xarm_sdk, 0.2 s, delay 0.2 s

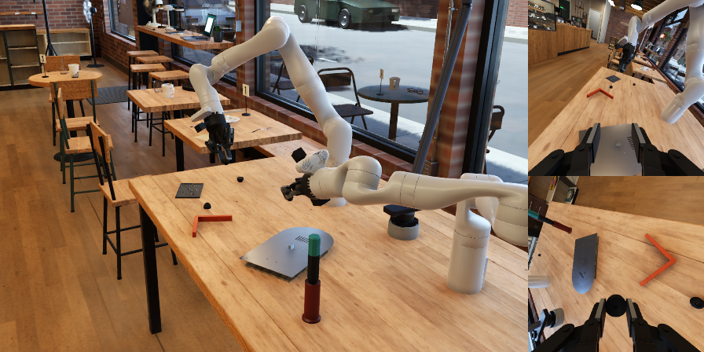R 479 -398 993, 0 60 -80, 43 -72 -55, 27. L 484 102 1055, 0 -93 -36, -95 -12 29, 42. Camera 1146 1254 1576, -42 -84 -35, -90 44 0
right.set_servo_cartesian([478.7, -397.8, 993.0, -145.5, -14.8, 20.8])
right.set_gripper_position(268)
left.set_servo_cartesian([483.8, 101.8, 1055.3, 141.1, -62.2, -47.5])
left.set_gripper_position(423)

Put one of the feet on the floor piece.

right.set_servo_cartesian([486.7, -304.3, 1016.5, -132.5, -14.0, 12.7])
right.set_gripper_position(7)
left.set_servo_cartesian([491.1, 74.2, 1071.1, 139.8, -84.9, -49.6])
